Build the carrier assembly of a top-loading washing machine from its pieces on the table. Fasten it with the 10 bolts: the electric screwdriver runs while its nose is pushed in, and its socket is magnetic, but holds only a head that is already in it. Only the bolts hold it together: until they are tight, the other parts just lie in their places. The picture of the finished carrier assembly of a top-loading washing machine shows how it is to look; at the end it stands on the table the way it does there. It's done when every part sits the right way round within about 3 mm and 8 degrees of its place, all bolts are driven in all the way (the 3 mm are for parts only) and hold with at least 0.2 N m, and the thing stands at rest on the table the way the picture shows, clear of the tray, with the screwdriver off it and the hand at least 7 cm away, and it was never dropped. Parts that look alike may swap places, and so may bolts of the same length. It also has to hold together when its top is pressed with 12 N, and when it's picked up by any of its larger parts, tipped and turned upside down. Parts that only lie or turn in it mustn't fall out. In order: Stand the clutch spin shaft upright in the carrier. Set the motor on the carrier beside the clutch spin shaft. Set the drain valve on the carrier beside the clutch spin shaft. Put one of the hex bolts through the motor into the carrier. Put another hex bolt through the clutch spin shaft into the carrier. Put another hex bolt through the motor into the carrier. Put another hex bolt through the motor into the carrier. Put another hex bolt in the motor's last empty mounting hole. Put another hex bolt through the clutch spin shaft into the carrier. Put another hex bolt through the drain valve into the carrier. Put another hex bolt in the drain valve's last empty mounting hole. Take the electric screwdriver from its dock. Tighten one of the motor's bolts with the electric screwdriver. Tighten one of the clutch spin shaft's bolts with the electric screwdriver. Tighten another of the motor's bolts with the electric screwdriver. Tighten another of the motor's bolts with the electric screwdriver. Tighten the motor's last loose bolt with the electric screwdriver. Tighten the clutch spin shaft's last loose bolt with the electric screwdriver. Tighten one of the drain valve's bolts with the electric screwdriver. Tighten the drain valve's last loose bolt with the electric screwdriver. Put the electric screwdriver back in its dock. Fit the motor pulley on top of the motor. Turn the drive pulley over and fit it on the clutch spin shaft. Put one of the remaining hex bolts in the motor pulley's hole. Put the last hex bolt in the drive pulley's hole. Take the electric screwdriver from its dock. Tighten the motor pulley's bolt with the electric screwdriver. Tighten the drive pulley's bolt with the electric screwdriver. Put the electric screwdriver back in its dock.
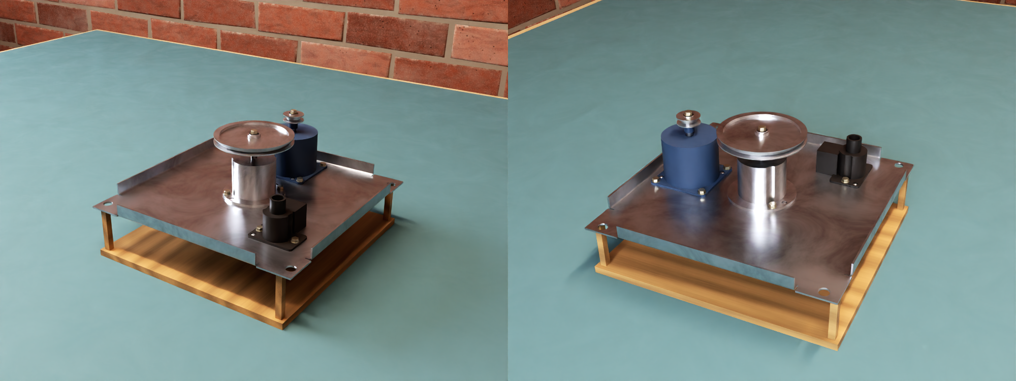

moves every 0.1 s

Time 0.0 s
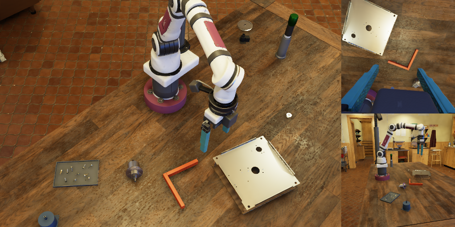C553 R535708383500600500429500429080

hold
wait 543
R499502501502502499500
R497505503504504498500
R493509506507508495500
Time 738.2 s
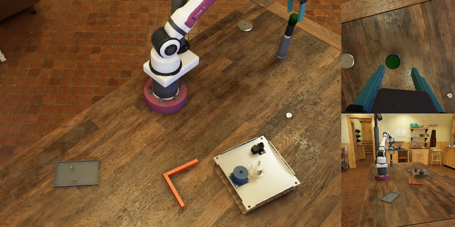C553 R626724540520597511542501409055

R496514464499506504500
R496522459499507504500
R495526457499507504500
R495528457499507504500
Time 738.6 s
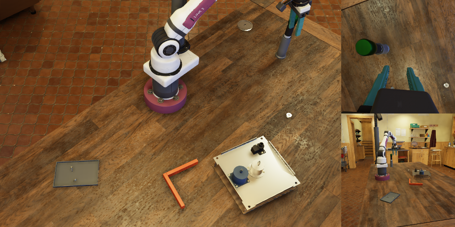C553 R624732524516598508534503406036

R496528457499507504500
R497527457499507504500
R496526456498507504500
R496527455498507503500
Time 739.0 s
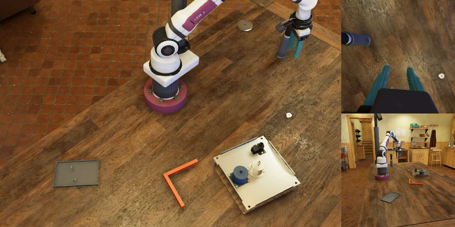C553 R623743505511599506524504403036

R496528455498507503500
R496528456498507504500
R497527457498507504500
R497527457498507503500
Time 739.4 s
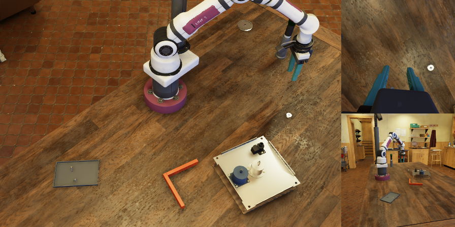C553 R621755487506600504514503401036

R497527458498506503500
R496527459498506503500
R496527461498506503500
R497526467498506502500
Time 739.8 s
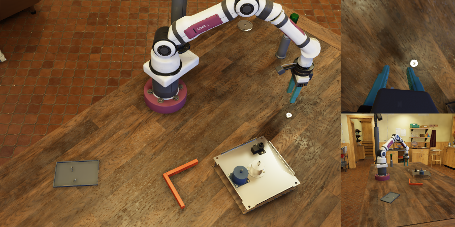C553 R620766470502600502504502400036

R499524473498504502500
R499520481499503501500
R499515489
R500509495
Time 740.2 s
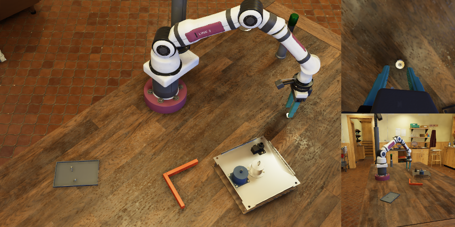C553 R619775461500600501500501400036

R501506498499500500500
hold
hold
hold
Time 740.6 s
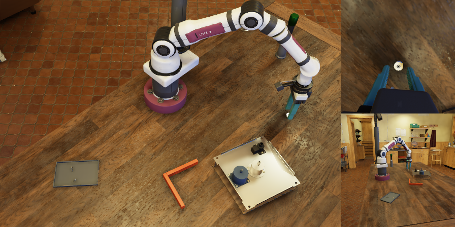C553 R619777461500600500500500400036

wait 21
R500501500
R500503500
R501505500
R501507499
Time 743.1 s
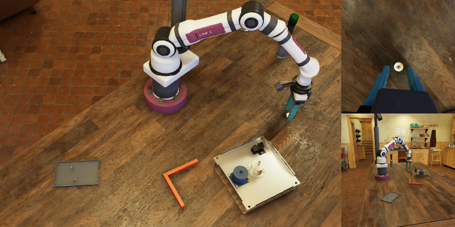C553 R619778461500600500500500400036

R500508499
R500507500
R501504500
R501502500
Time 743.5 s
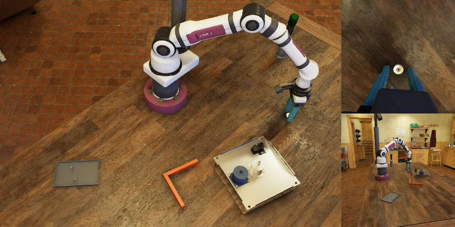C553 R619781461500600500500500400036

hold
R500500500500500500464
hold
hold
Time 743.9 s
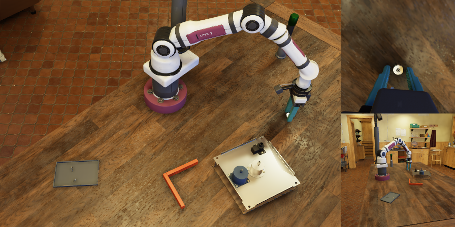C553 R620781461500600500500500400026

hold
hold
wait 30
R500498500
R500496500
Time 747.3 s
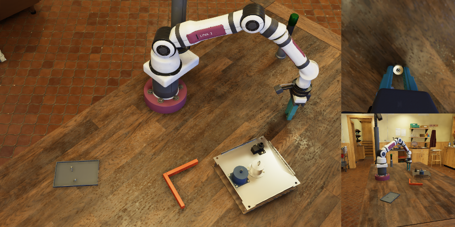C553 R620780461500600500500500400019

R499492499500501500500
R497487497500503500500
R493483491500506499500
R489481485501511499500
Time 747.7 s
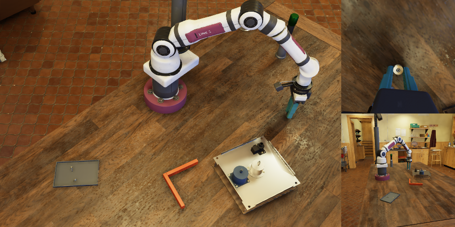C553 R618775459501600500495500400019

R483480479502516499500
R477480473502521499500
R472481466502525498500
R470482461503528498500
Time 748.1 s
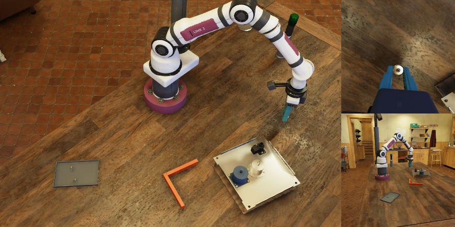C553 R610767448505600503467504406019

R468483460504529499500
R468483460504530499500
R467483460504530499500
R467482461504530499500
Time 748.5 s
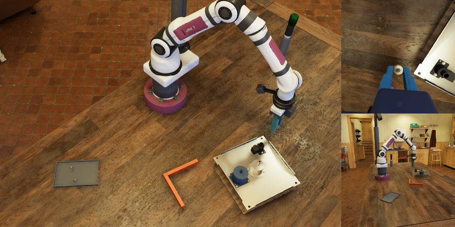C553 R596760431511599506431512428019

R469482461504529499500
R470482461505529500500
R470484461506529500500
R470485461506529499500
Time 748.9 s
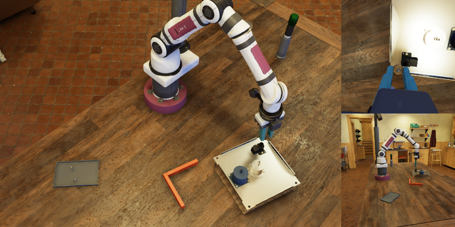C553 R585753417515599508410517459019

R469488460506529499500
R468492459506529500500
R469496461506528501500
R472499464506525500500
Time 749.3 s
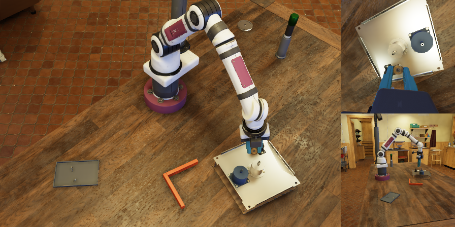C553 R571748398521597511402520506019

R476503470505520500500
R481506476504516500500
R488508484502510500500
R493508491501506500500
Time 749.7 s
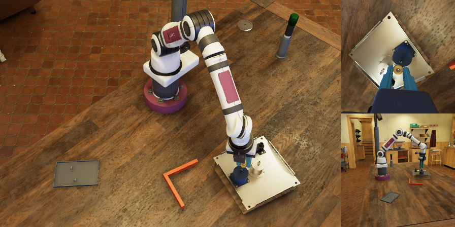C553 R563750388524596512407520530019

R497507496
R499505498
R500503499
hold
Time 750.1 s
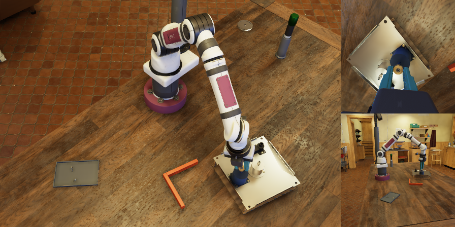C553 R562752387524596512407519532019

hold
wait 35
R500501500501500500500
R500503500502500500500
R500504500502500500500
